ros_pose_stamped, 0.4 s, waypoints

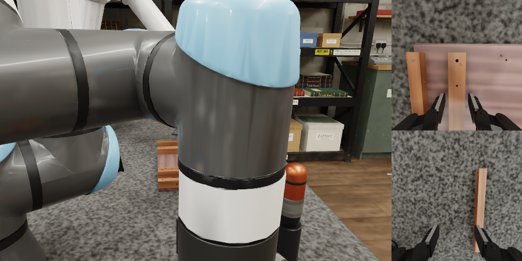R 380 -644 103, -1 0 -100, -90 -43 1, 62. L 454 98 35, 0 -1 -100, 4 -100 1, 42. Camera 337 -841 379, 9 95 -30, 100 -9 1
right_pose: {position: {x: 0.3805, y: -0.6441, z: 0.1026}, orientation: {x: 0.847, y: -0.532, z: -0.002, w: 0.003}}
right_gripper: {position: 0.0618}
left_pose: {position: {x: 0.4538, y: 0.0976, z: 0.0349}, orientation: {x: 1.000, y: 0.020, z: -0.002, w: 0.003}}
left_gripper: {position: 0.0416}

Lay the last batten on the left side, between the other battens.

right_pose: {position: {x: 0.3676, y: -0.6694, z: 0.0876}, orientation: {x: 0.846, y: -0.532, z: -0.002, w: 0.003}}
right_gripper: {position: 0.0395}
left_pose: {position: {x: 0.4538, y: 0.0976, z: 0.0350}, orientation: {x: 1.000, y: 0.022, z: -0.001, w: 0.003}}
